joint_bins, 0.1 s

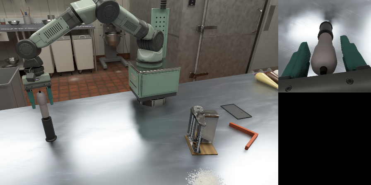R joints 56 57 -32 73 40 60 74, 200 -598 190, 13 2 -99, 16 -99 0, 56. Camera 975 -466 579, -84 32 -44, 35 94 1

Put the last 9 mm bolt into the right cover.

128 128 128 128 128 128 128 151
